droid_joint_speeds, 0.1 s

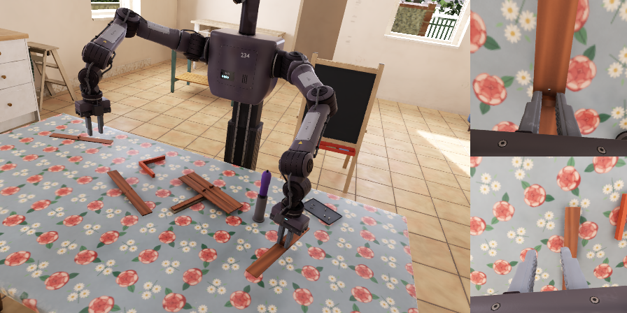R joints 116 48 -133 80 -71 20 51, 545 -380 240, 0 0 -100, -92 38 0, 30. L joints 81 36 -113 43 -65 15 -96, 592 395 79, -1 0 -100, -32 -95 0, 17. Torso joints 779. Base. Camera 1414 464 781, -84 -28 -46, -37 92 12

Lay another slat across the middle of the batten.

[0.01, 0.00, 0.00, 0.01, 0.00, 0.00, 0.01, 0.73, -0.09, -0.40, 0.28, -0.13, -0.15, -0.26, 0.97, 1.00, 0.000, 0.000, 0.000, 0.00]
